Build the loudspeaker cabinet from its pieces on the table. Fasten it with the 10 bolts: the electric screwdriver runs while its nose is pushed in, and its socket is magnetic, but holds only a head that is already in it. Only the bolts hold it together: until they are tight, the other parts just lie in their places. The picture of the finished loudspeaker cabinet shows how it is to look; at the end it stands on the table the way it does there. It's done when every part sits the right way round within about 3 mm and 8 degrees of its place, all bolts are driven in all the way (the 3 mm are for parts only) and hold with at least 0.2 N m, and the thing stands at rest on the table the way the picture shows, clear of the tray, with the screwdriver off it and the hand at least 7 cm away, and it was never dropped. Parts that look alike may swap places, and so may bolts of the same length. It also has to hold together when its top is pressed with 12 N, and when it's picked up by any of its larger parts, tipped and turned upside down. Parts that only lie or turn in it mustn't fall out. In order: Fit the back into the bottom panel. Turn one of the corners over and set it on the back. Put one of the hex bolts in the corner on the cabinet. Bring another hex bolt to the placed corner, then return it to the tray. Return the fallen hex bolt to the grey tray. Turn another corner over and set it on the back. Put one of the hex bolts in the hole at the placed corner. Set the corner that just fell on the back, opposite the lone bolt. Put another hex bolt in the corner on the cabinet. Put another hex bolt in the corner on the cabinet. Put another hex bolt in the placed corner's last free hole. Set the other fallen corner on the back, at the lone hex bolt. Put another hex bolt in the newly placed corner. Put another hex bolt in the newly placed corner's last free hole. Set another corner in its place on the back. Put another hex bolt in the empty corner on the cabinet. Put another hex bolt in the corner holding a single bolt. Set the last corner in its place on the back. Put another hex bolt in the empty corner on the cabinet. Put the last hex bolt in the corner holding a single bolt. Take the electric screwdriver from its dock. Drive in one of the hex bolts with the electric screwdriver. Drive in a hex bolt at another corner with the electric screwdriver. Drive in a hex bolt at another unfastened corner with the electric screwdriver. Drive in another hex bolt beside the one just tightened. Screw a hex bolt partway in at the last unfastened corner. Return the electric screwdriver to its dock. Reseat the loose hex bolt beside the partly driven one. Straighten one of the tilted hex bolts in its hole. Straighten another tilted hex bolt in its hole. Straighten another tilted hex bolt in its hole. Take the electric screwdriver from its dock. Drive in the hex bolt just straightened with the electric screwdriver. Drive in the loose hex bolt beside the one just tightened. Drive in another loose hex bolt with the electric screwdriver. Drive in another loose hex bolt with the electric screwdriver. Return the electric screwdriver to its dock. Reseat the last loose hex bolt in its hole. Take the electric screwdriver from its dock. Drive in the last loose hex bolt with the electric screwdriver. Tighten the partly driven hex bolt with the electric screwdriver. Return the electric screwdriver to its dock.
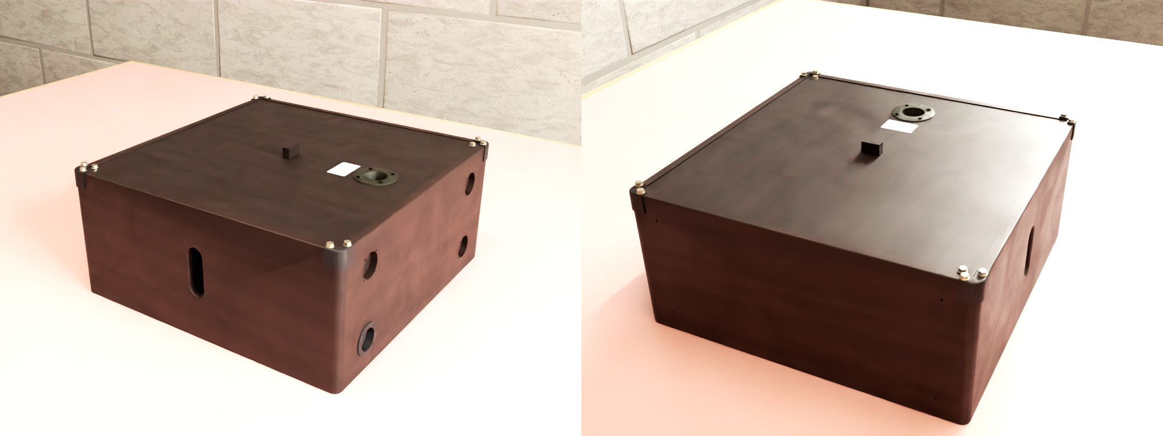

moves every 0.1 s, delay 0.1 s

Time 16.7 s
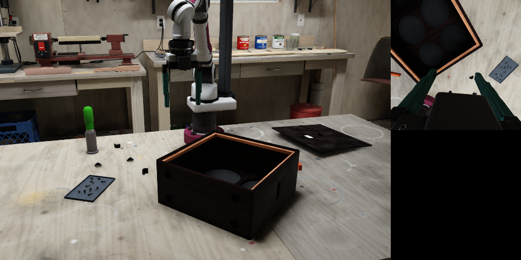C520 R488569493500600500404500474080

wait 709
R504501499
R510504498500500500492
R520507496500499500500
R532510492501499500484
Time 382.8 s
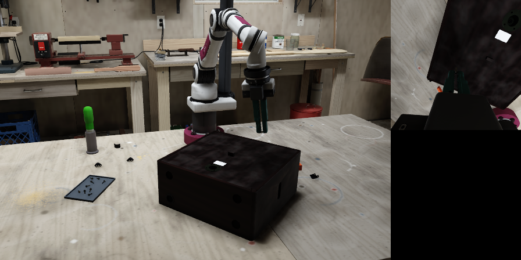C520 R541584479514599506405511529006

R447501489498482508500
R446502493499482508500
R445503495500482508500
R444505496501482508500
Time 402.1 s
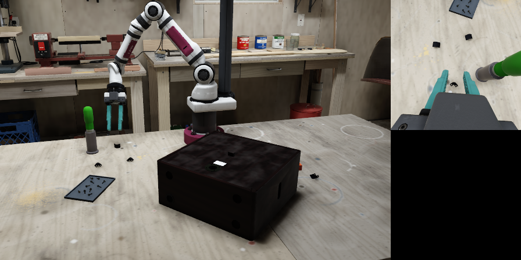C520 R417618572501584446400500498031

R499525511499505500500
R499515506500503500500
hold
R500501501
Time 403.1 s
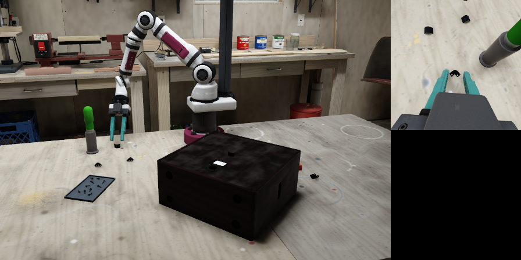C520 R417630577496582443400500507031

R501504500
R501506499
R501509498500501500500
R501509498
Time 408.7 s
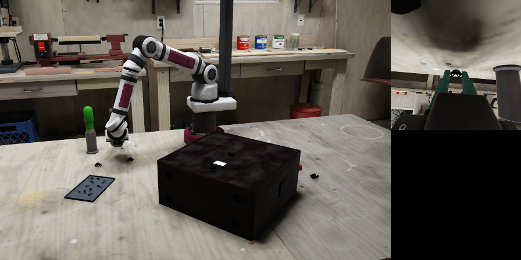C520 R417633577480558579403500474024

R500505500
R500506500
R500504500
R500502500
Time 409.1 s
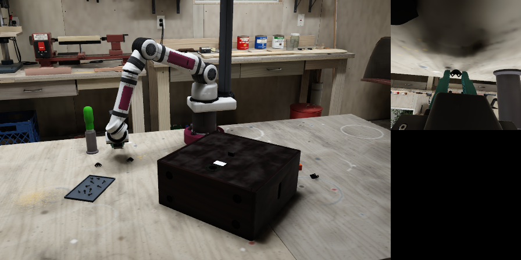C520 R417635577480558579403500475024

hold
R499501500500500500515
R499501500500500500508
hold
R500501500
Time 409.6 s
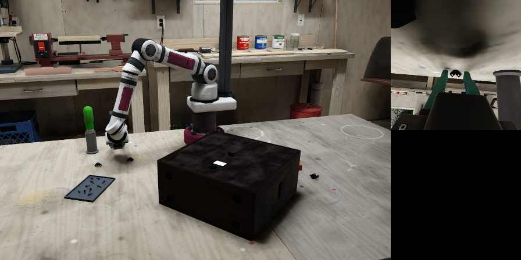C520 R417635577480558579403500475038

hold
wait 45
R500499499
R500496498
R500491497
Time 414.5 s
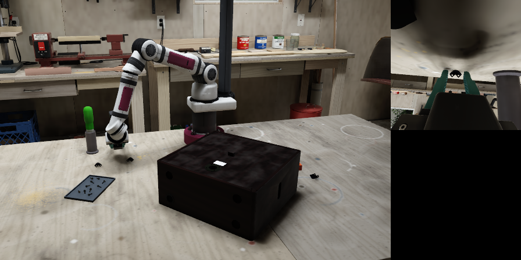C520 R417635577479558579403500475032

R501486494
R503483493499500499500
R505483495496501495500
R508486500492503491500
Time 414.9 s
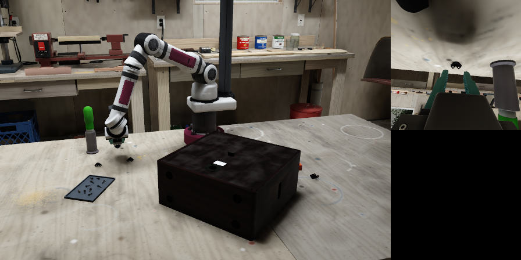C520 R418629575480560578403501474032

R512492505486505486500
R515497509480507481500
R516499509474507480500
R513501506469506482500
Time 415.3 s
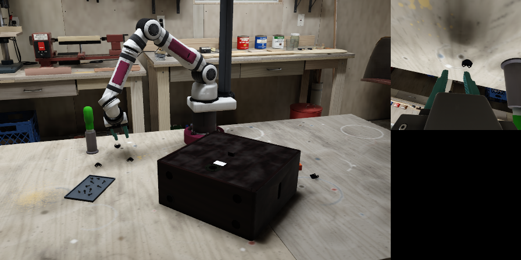C520 R424626577502579561404518479032

R508503503466505486500
R501504501465505491500
R493505500464505497500
R487507501465505501500
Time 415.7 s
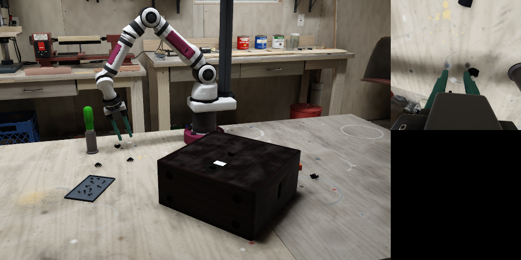C520 R426627578521597514406524475032

R481507504468504506500
R479506507473504508500
R483505508481504507500
R489503506489503505500
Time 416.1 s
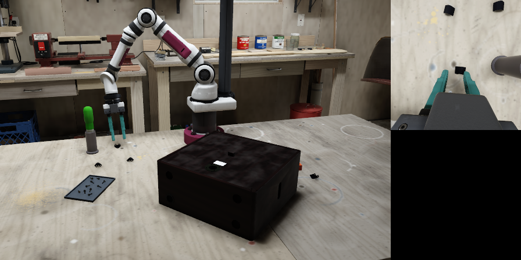C520 R418630580513595470403505475032

R495502503495501503500
hold
hold
hold
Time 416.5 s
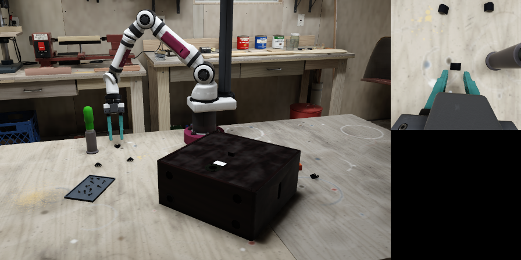C520 R416631581509593464403500476032

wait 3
R500501499
R501503499
R501505499
R501506499500499500500
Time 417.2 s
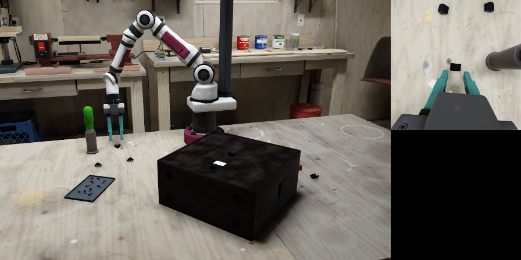C520 R416631581509593464403500476032

R501505499
R500505498
R500505498
R500505500
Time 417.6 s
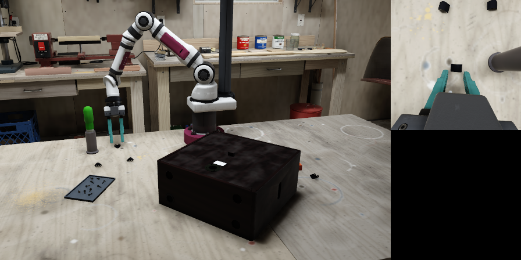C520 R416634580509593464403500475032

R501504501
R501504500
R500504500
R500503500500499500500
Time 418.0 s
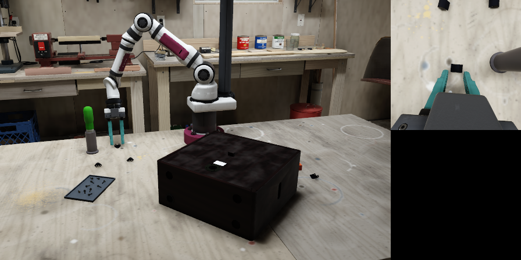C520 R417636580509593464403500475032

R500503500
R500500500500500500500
hold
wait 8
R500498499
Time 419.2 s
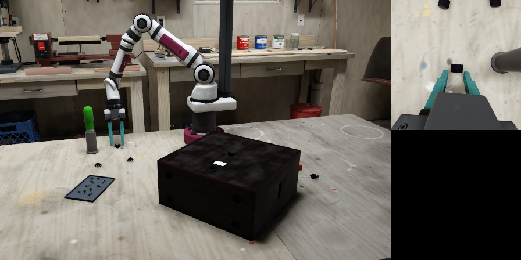C520 R417637580509593464403500475032

hold
R500499499
hold
R500501499
hold
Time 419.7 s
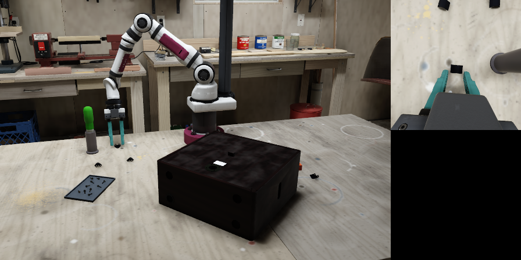C520 R417636580509593464403500475032

R499502500
hold
R500501501
hold
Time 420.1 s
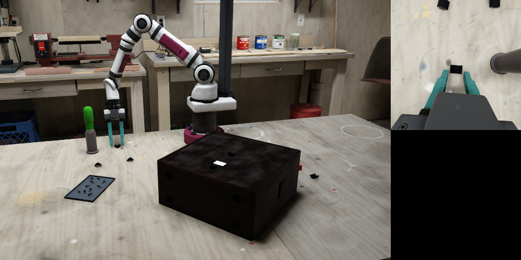C520 R417637580509593464403500475032

hold
R500501500
R500501500501500500469
hold
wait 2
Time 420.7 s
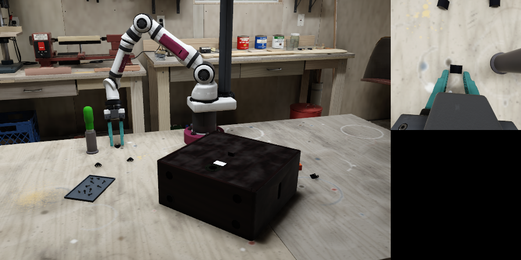C520 R416637580509593464403500475025

hold
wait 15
R501498500
R501493501
R500487500
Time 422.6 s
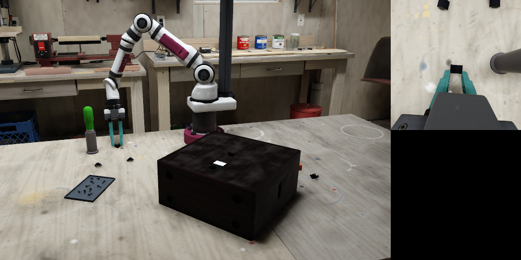C520 R417636580509593464403500475023

R501482499
R503475496500499498500
R505470491500499496500
R508465484501498494500
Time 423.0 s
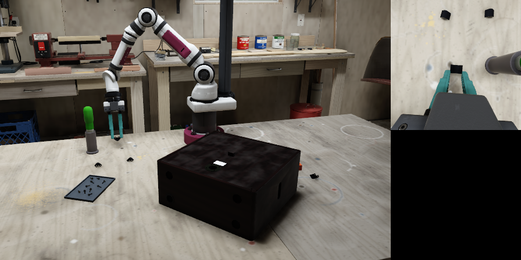C520 R417627579510593465403501475023

R513463476502497491500
R520466469503496488500
R525471464505495486500
R531476461507494485500
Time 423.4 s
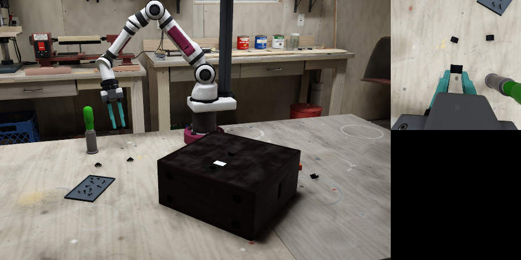C520 R424612568524592470406515471023

R535480461510494484500
R539483465513494484500
R541485469515494485500
R542486472518494487500
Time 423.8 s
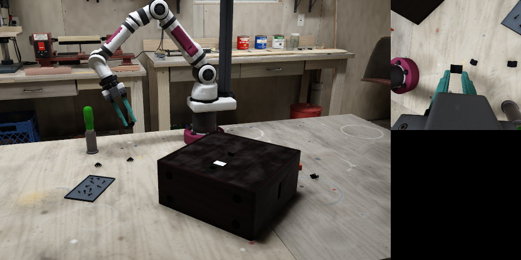C520 R440603552545589490414540468023

R544488474521494489500
R547490477524494492500
R549491480526493495500
R548491482528492499500
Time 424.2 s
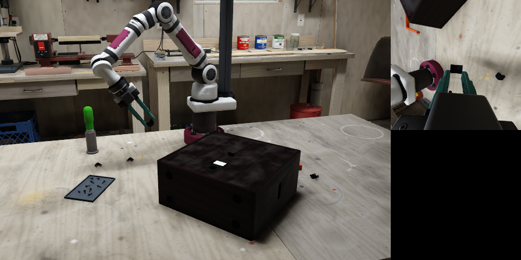C520 R459598542555580523423560477023

R548492484529492503500
R548494489529492508500
R549495493529492512500
R549496494527491517500
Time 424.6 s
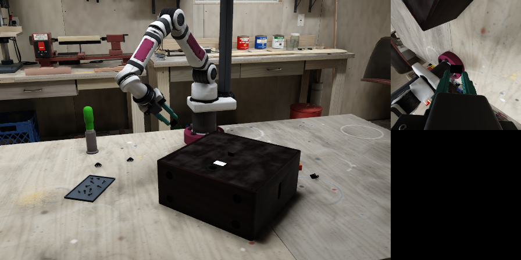C520 R479595537543566562419559493023

R549496495525490521500
R549498498522490525500
R548501501519490527500
R543507502515490526500
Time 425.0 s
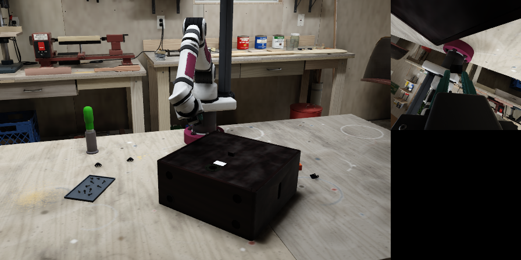C520 R500593536511549587404529495023

R536512503511491523500
R525513503506494516500
R515510502503497509500
R507505501501499504500
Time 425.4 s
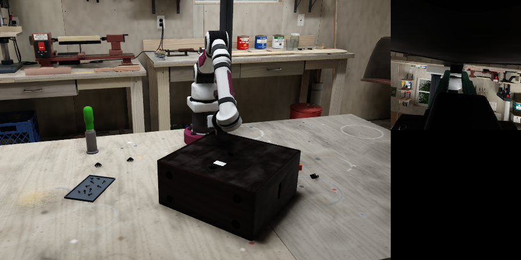C520 R513598537487536593401501485023

hold
hold
hold
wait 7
R500501499
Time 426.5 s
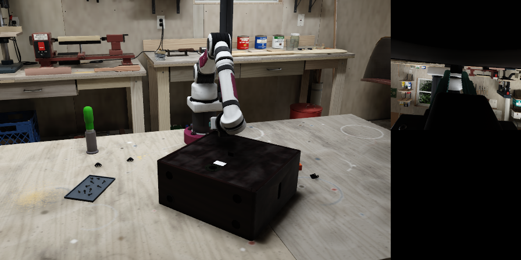C520 R514598537486535593401499485023

R500502498
R500504496
R499505494
R499505494
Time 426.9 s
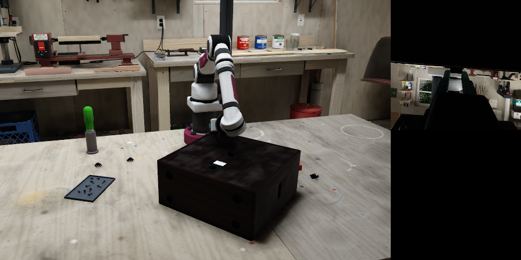C520 R514600536486535593401499485023

R500503495
R500502497
R500501498
hold
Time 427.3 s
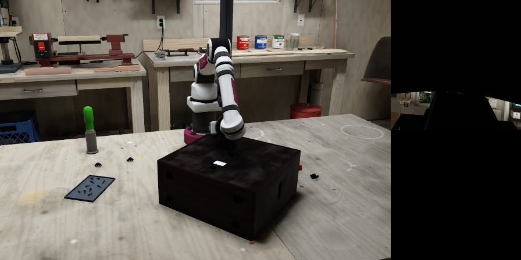C520 R514601534486535593401499485023

hold
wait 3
R500500499499500500514
R500500499499500500508
hold
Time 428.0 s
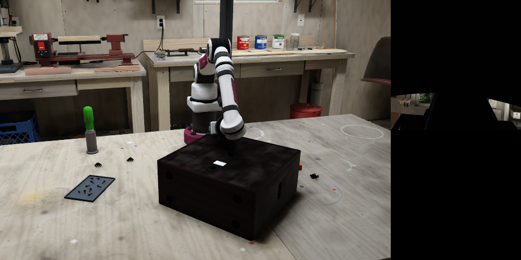C520 R514601534486535593401499485023

hold
hold
hold
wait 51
R500498500
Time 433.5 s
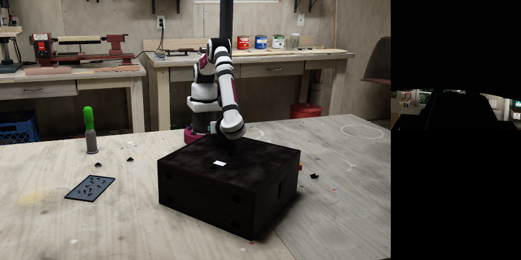C520 R514601534486535592401499485031

R500494501
R500489501
R500484500
R497481498499501499500
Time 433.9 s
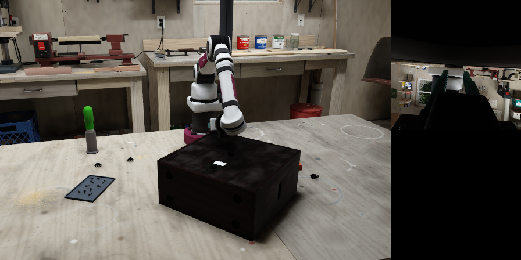C520 R514598534486535592401499485031

R493480495497502499500
R486483491494504498503
R478489487490506496500
R471497484487508496496
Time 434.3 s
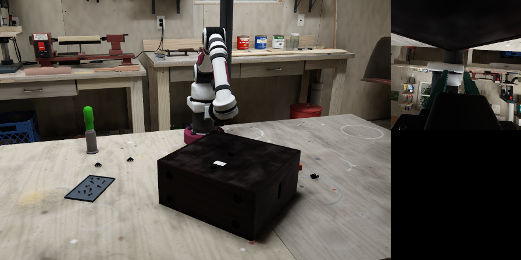C520 R509590531491543590401501490034

R468504482486508496500
R467508481485508497491
R465510480483508498500
R462512480483508498500
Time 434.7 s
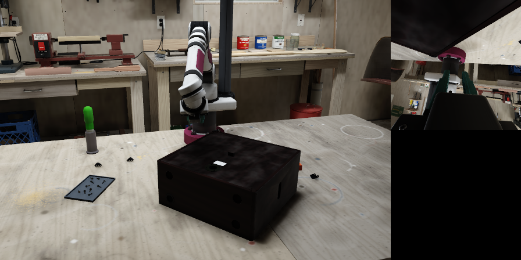C520 R496592523505561579400506502025

R459513479483508499500
R457513480482508501500
R457513482482508502500
R457515484482507503500
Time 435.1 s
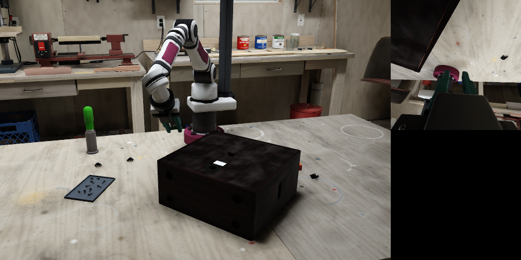C520 R478597514515579560401509513025

R455518487482507504500
R452520489482507505500
R450522488483507506500
R449524489483507507500
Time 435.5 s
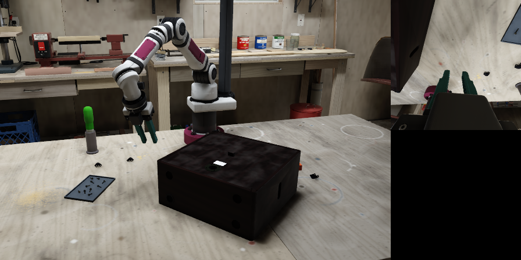C520 R458605509517592536403509522025

R448526491483507508500
R450529493485507509500
R453533494487506509500
R459536495488505508500
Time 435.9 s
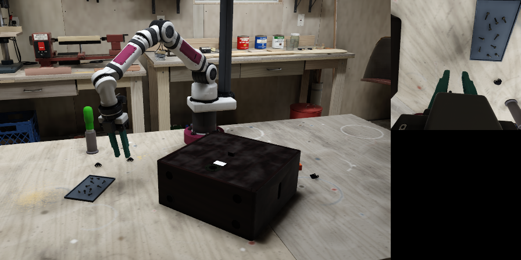C520 R436617505510599514405505531025

R468537496490504507500
R478532497493503506500
R487524498496502504500
R494514499498501503500
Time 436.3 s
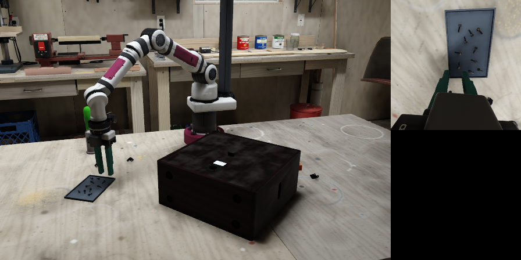C520 R424631503502600502407501536025

R497506499
R500502500
hold
R500500500
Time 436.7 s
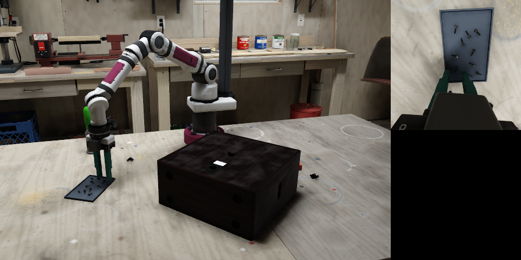C520 R423633503500600501407500536025

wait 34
R500500500500500500486
R500501500
R500503501500499500500
R500504501
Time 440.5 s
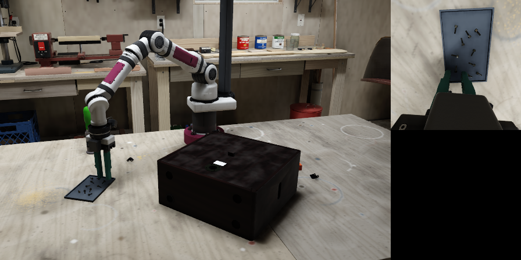C520 R423634503500600500407500536014

R500505500500499500500
R501505500
R501504500
R500504500
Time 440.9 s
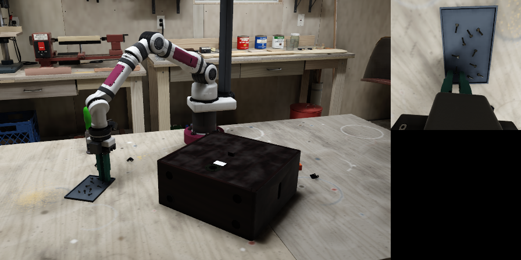C520 R423636504500600501406500535011

R500504500
R500503500
R500500500
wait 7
R500499500
R501499500
